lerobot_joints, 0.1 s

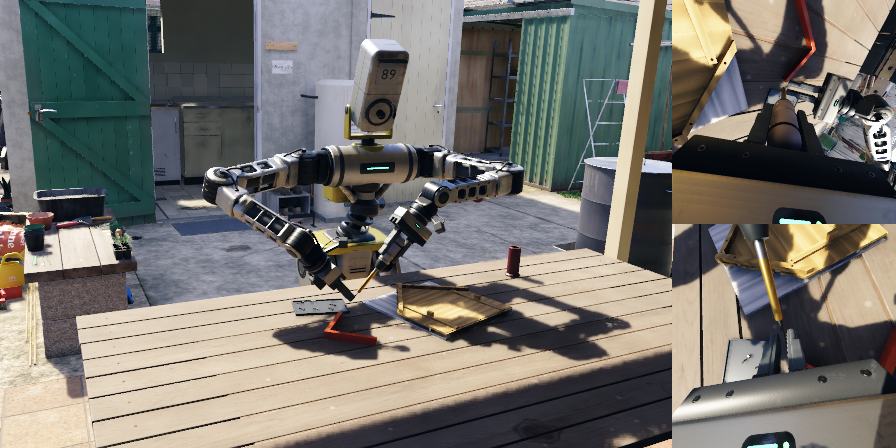R joints 82 72 -106 107 -56 49 -77, 380 -215 65, 0 67 -74, 100 0 0, 11. L joints 88 23 -93 106 -87 46 81, 384 -100 165, 0 -66 -76, 0 -76 66, 32. Torso joints 357. Base. Camera 1786 -891 666, -88 40 -25, 41 91 3
{"right_j1.pos": 82.0, "right_j2.pos": 72.3, "right_j3.pos": -106.1, "right_j4.pos": 107.5, "right_j5.pos": -55.5, "right_j6.pos": 49.3, "right_j7.pos": -76.8, "right_grip.pos": 10, "left_j1.pos": 87.8, "left_j2.pos": 22.9, "left_j3.pos": -92.9, "left_j4.pos": 106.1, "left_j5.pos": -86.8, "left_j6.pos": 46.4, "left_j7.pos": 80.5, "left_grip.pos": 29, "t1.pos": 357.1, "forward.pos": 0.0, "left.pos": 0.0, "turn_left.pos": 0.0}

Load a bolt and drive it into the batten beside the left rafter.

{"right_j1.pos": 82.7, "right_j2.pos": 72.2, "right_j3.pos": -105.7, "right_j4.pos": 108.2, "right_j5.pos": -55.9, "right_j6.pos": 49.7, "right_j7.pos": -75.2, "right_grip.pos": 10, "left_j1.pos": 89.9, "left_j2.pos": 24.6, "left_j3.pos": -91.9, "left_j4.pos": 107.1, "left_j5.pos": -84.1, "left_j6.pos": 49.9, "left_j7.pos": 79.9, "left_grip.pos": 20, "t1.pos": 357.2, "forward.pos": 0.0, "left.pos": 0.0, "turn_left.pos": 0.0}
